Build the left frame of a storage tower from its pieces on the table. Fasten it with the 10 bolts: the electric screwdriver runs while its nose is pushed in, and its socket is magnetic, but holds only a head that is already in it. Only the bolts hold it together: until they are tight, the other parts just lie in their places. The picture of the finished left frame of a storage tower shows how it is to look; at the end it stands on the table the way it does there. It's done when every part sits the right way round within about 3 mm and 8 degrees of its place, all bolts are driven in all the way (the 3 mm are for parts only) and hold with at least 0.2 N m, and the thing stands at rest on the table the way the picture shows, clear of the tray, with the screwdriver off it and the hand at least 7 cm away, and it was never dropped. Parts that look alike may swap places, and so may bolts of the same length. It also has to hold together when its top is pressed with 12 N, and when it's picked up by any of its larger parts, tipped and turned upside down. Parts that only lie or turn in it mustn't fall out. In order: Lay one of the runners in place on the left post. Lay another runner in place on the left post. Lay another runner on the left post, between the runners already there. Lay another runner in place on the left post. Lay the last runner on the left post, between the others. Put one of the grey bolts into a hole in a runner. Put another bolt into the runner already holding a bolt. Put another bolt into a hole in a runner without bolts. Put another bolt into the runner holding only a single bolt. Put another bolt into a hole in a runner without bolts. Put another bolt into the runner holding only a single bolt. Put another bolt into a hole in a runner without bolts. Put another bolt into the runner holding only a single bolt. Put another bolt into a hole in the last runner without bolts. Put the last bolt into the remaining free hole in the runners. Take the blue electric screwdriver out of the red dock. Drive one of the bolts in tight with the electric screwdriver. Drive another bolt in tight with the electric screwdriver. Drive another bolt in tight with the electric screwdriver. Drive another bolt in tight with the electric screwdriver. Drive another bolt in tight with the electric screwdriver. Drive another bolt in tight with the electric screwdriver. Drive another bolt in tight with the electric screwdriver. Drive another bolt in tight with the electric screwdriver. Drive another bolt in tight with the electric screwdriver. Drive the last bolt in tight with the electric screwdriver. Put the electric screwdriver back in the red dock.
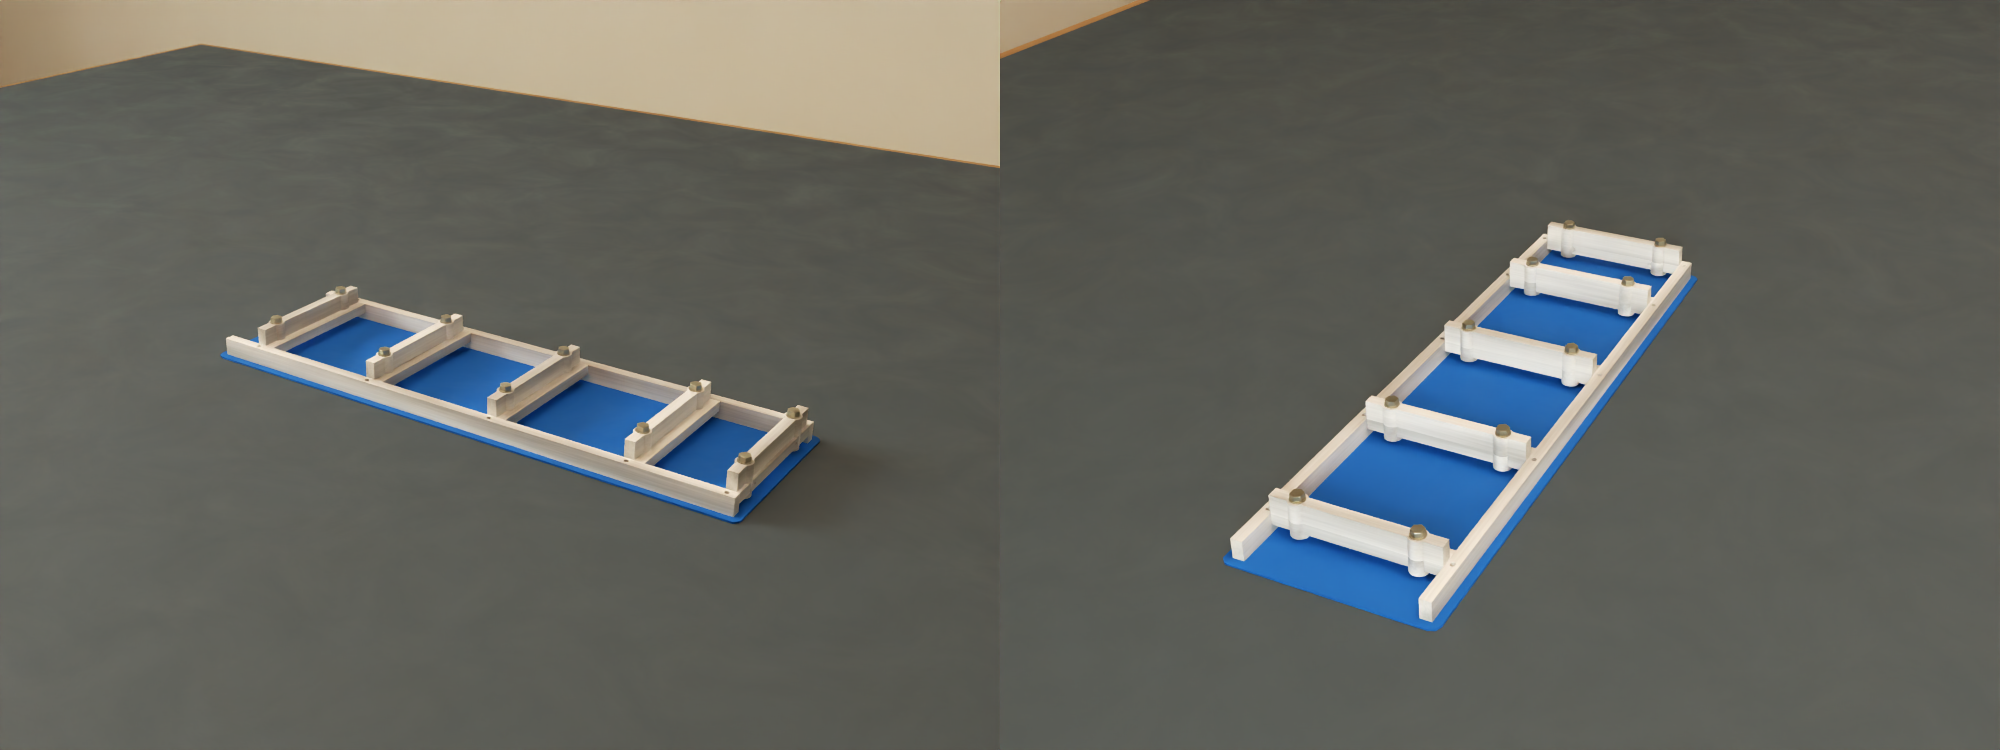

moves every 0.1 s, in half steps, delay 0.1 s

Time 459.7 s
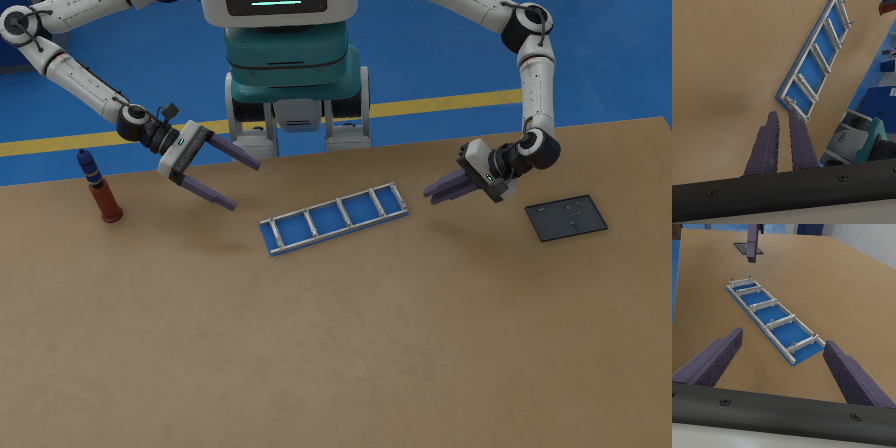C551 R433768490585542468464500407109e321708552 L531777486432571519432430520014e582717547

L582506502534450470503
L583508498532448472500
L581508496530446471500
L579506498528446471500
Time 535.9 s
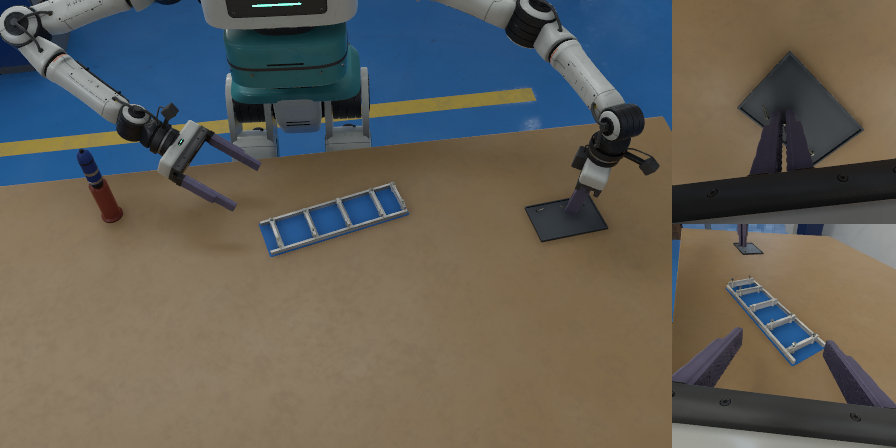C551 R433768490585542468464500407109e320709552 L606789484489599505456500410006e583715548

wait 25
L500498500
L500490500
L500478500500502500500
L496466500498502502500
L486468498497508506500
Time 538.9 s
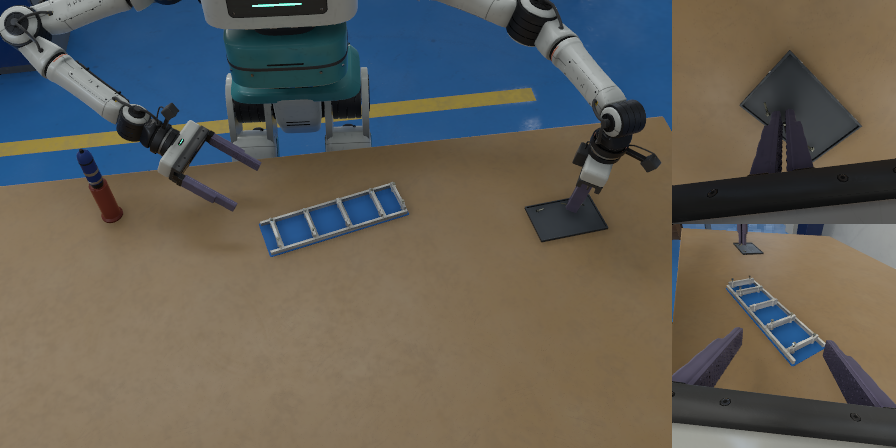C551 R433768490585542468464500407109e320709552 L605785484489599505455500411006e584714549

L470482496495518511500
L447496489488532517500
L425500487483542522500
L411496485478550528500
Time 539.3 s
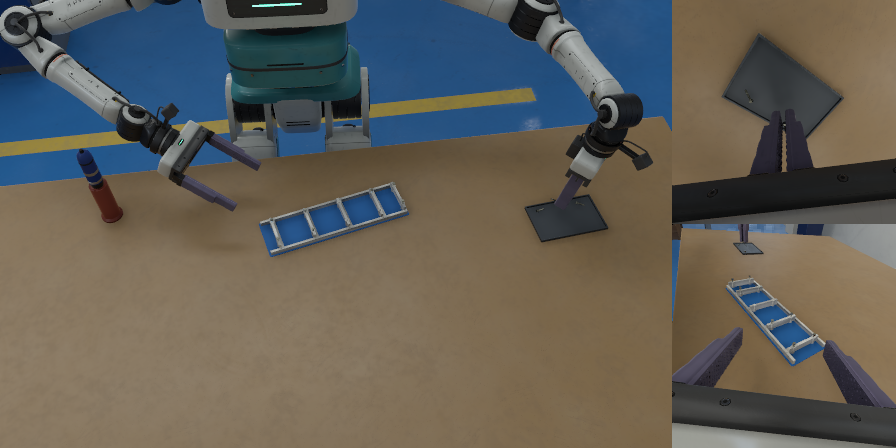C551 R433768490585542468464500407109e320709552 L597783482480598502440489420006e585713551

L411492487472552529500
L412492491468552526500
L410492493466552526500
L408494493465550526500e507496523
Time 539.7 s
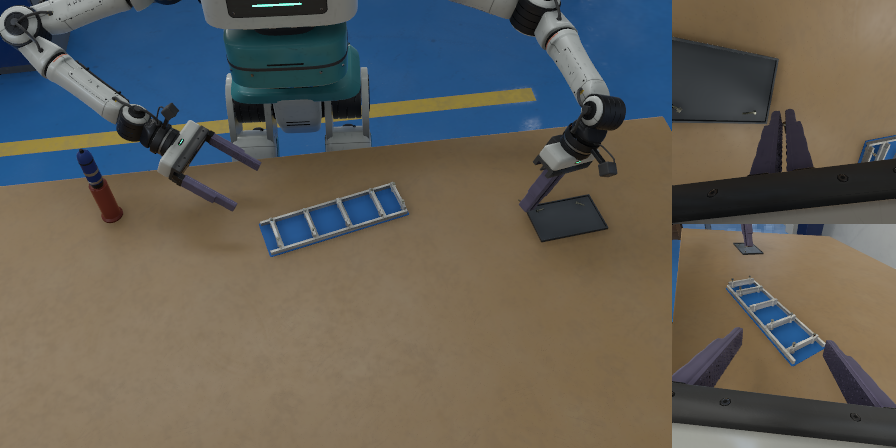C551 R433768490585542468464500407109e320709552 L577781480460592494420462454006e586714556

L410492493461548523500
L410488495457546523500
L409488499455544521500
L409488499453542520500
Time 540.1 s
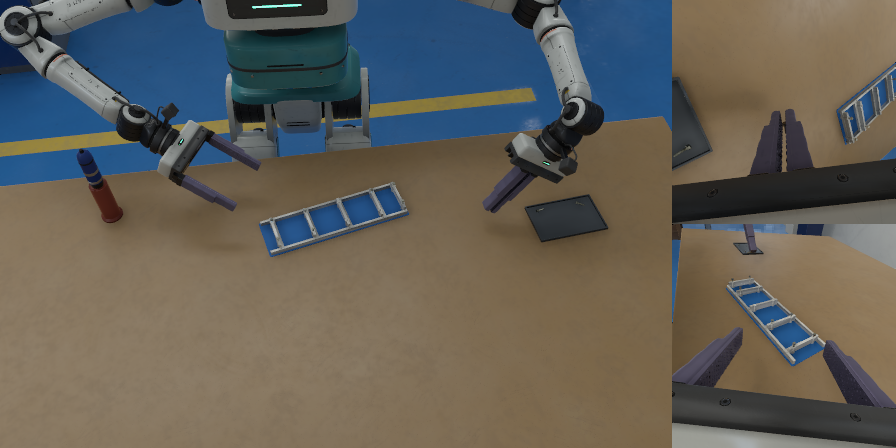C551 R433768490585542468464500407109e320709552 L557780479441580486419441500006e588713561

L409488503451540520500
L411486505449538518500
L415486505448534516500
L417486506444532515500
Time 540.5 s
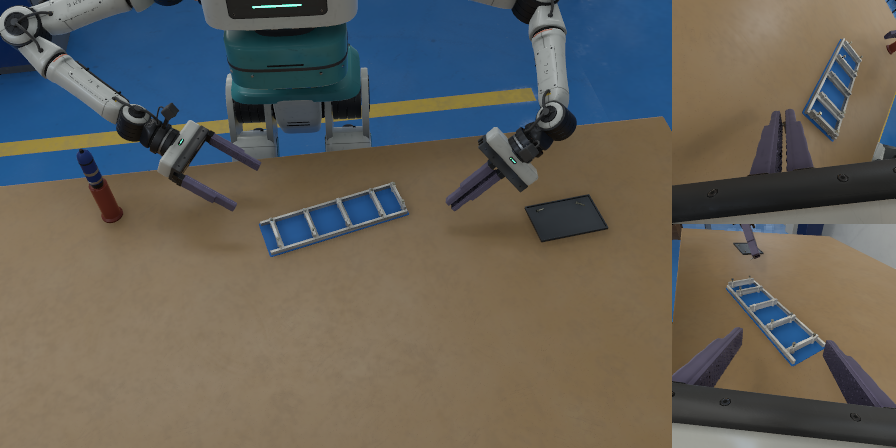C551 R433768490585542468464500407109e320709552 L537777480426564479435439546006e589713566

L417486506442530515500
L418488508442528513500
L418490508440524511500
L420492510440520511500e482554518
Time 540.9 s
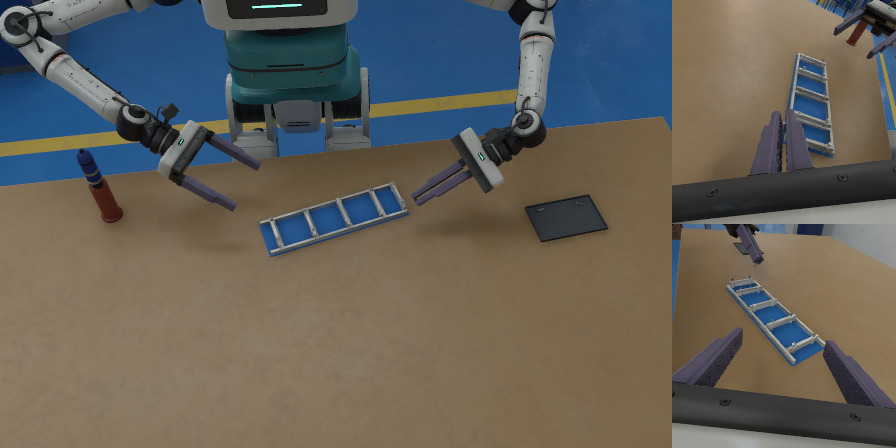C551 R433768490585542468464500407109e320709552 L519774482415544473455462581006e588717569

L428494511444516509500
L442500511455512508500
L461510509469508506500
L479516505482504502500
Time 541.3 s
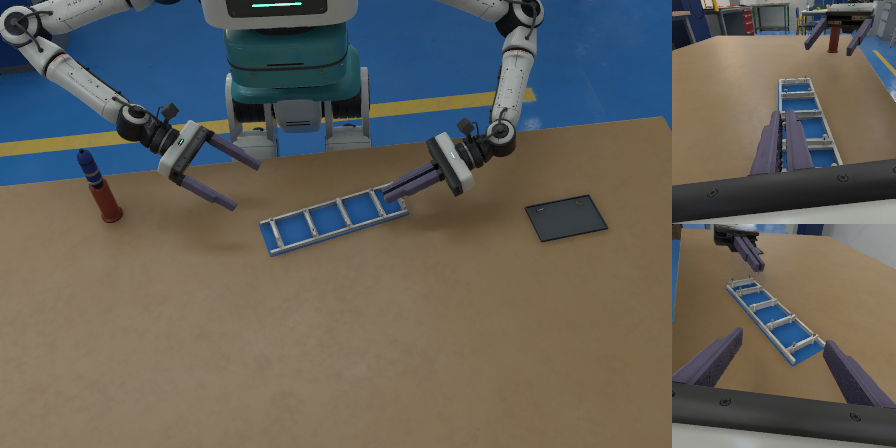C551 R433768490585542468464500407109e320709552 L504774484409527469466492594006e584729573

L492520501
L498520500
L498516498
L500510498
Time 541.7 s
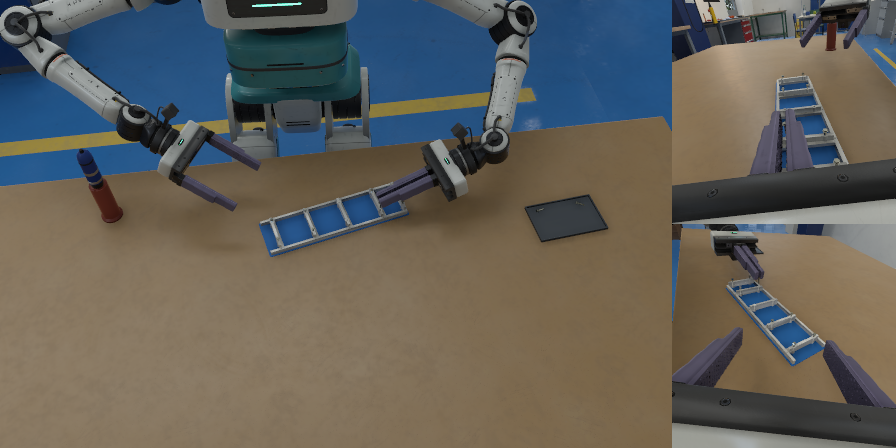C551 R433768490585542468464500407109e320709552 L502778485408525469467497594006e581734574

L500508500
L500506502
L500504502
hold
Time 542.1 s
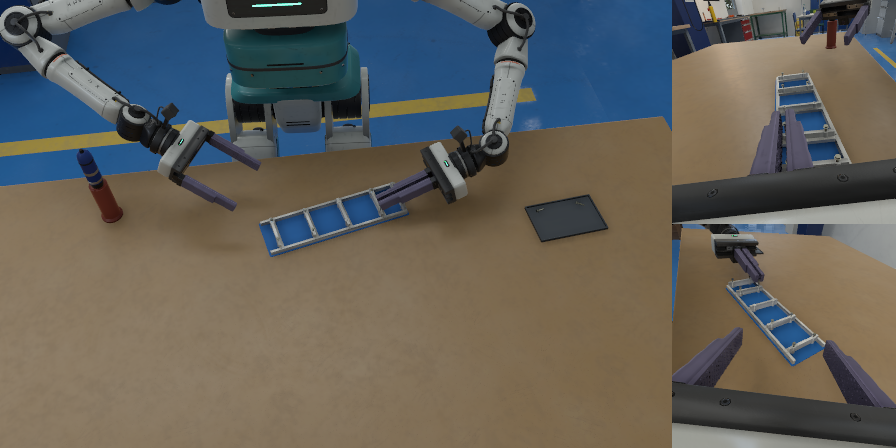C551 R433768490585542468464500407109e320709552 L502779485408525469467497594006e580736573

L502502498
hold
L502502500
L500502502
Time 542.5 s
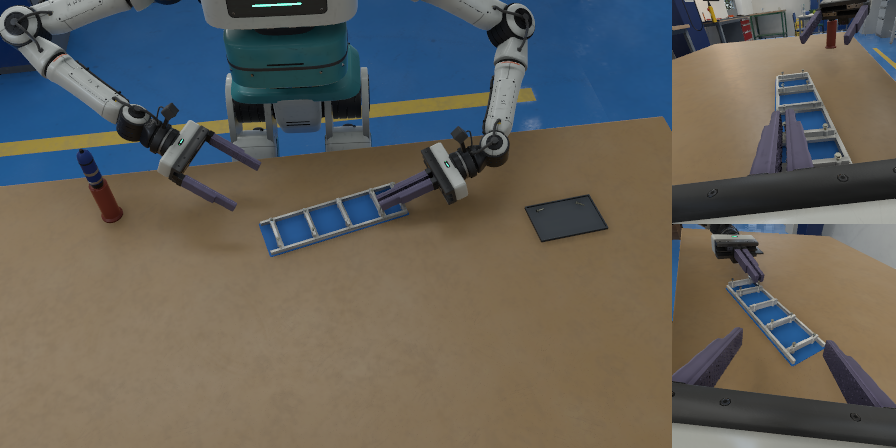C551 R433768490585542468464500407109e320709552 L502780485408525469467497595006e580736573

L498502502
hold
hold
hold
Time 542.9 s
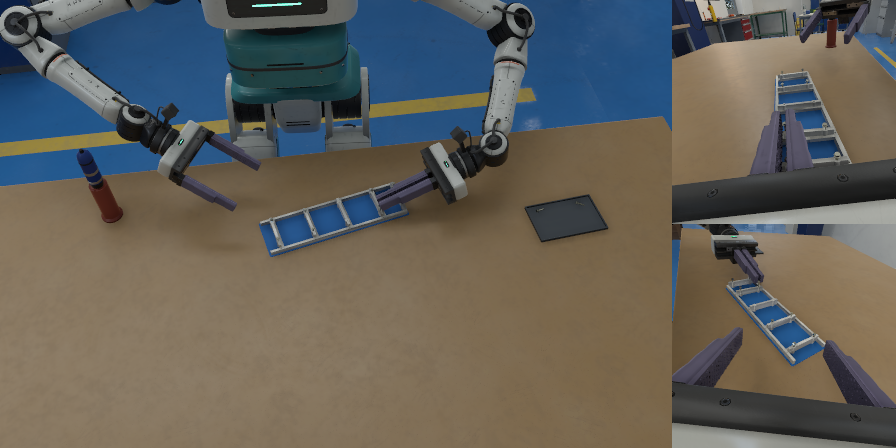C551 R433768490585542468464500407109e320709552 L502780485408525469467497594006e580736574

L500500500
hold
hold
hold
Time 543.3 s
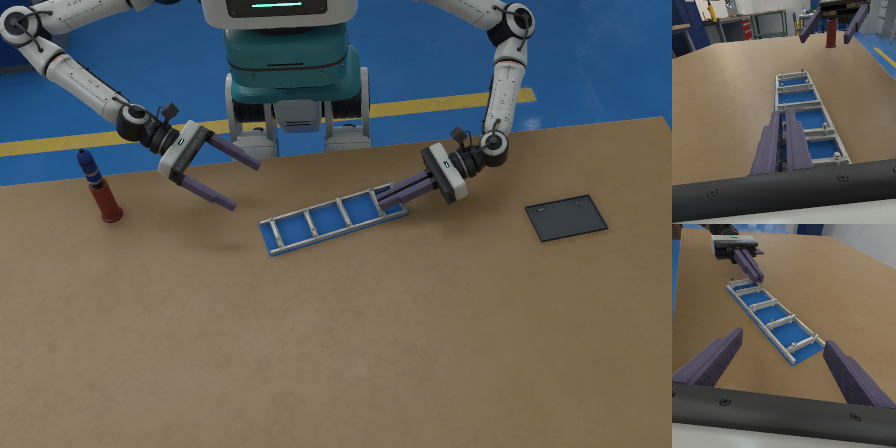C551 R433768490585542468464500407109e320709552 L502780485408525469467497594006e580736574

hold
hold
hold
hold
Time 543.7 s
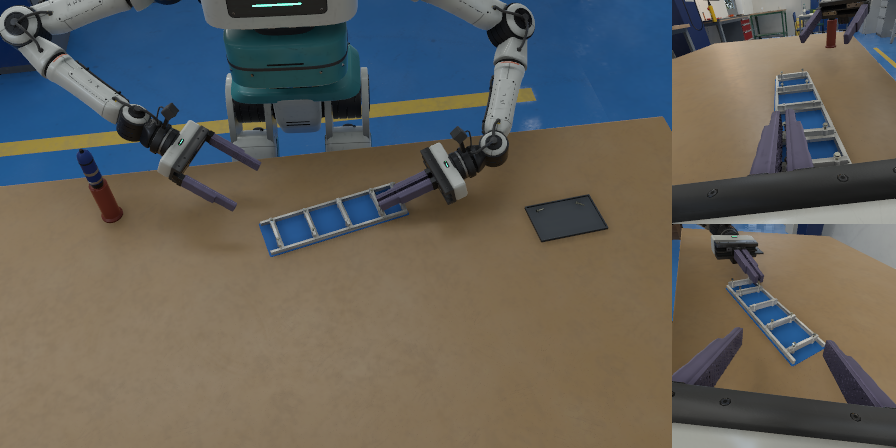C551 R433768490585542468464500407109e320709552 L502780485408525469467497594006e580736574

hold
hold
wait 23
L502502500
hold
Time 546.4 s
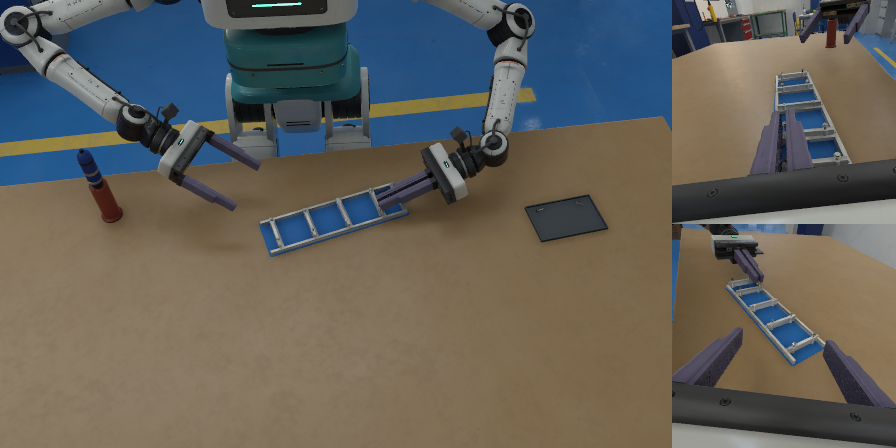C551 R433768490585542468464500407109e320709552 L502780485408525469467497594006e580736574

L502502500
L500504500
L500506500
L500506500
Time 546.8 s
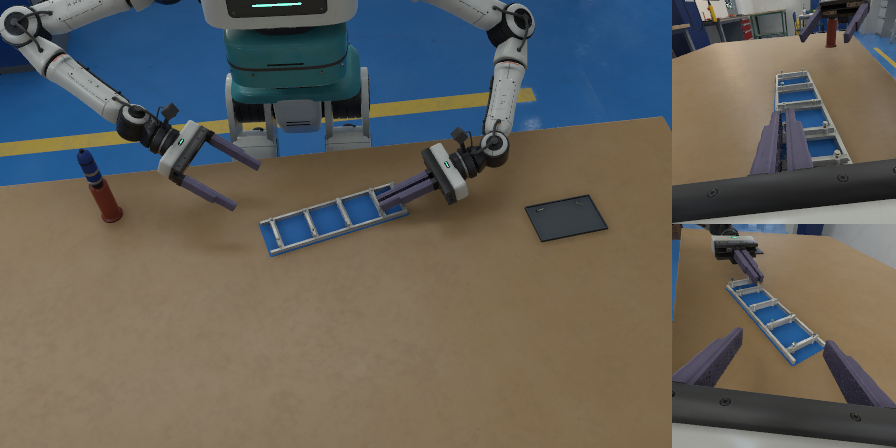C551 R433768490585542468464500407109e320709552 L502781485408525469467497594006e580736574

L500504500
L500504500
L500504500
hold
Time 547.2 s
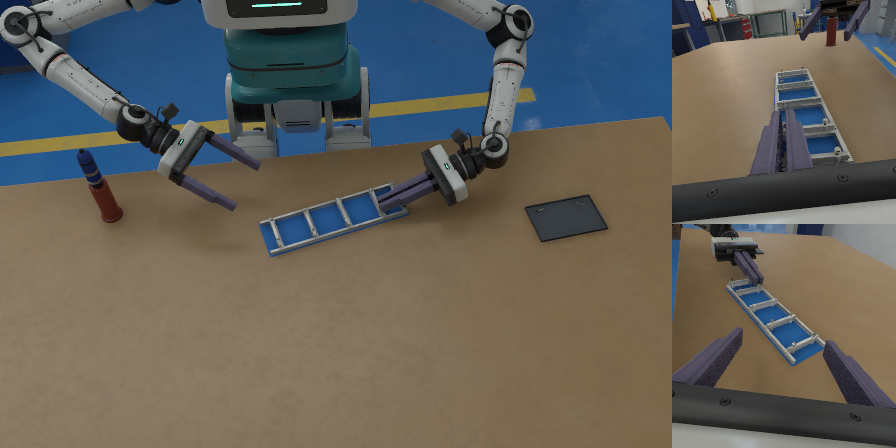C551 R433768490585542468464500407109e320709552 L502782485408525469467497594006e579737574

hold
L498502502
hold
L498502500
